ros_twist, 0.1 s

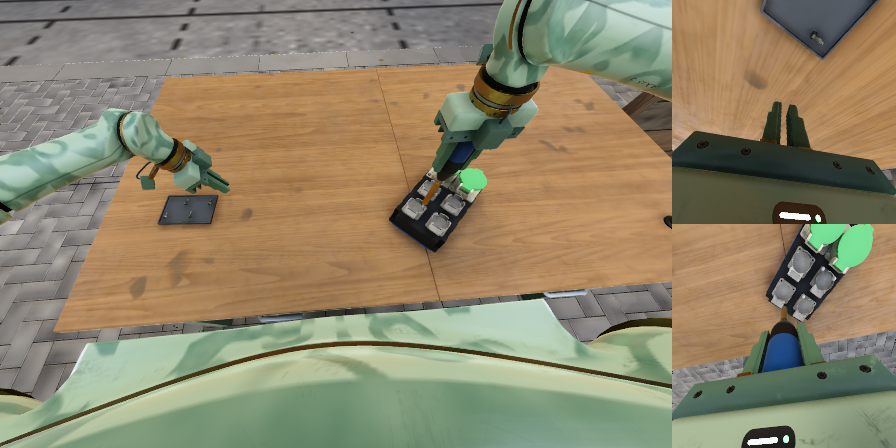R 403 -238 255, 2 0 -100, 0 -100 0, 36. L 528 260 79, 9 -36 -93, 96 26 -1, 9. Base. Camera 141 -6 565, 45 -4 -89, -9 -100 0

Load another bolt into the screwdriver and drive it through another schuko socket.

right_twist: {linear: {x: -0.036, y: -0.118, z: 0.006}, angular: {x: 0.00, y: 0.00, z: 0.00}}
right_gripper: {position: 0.026}
left_twist: {linear: {x: 0.008, y: 0.066, z: -0.012}, angular: {x: 0.32, y: 0.42, z: 1.26}}
left_gripper: {position: 0.010}
cmd_vel: {linear: {x: 0.000, y: 0.000}, angular: {z: 0.00}}
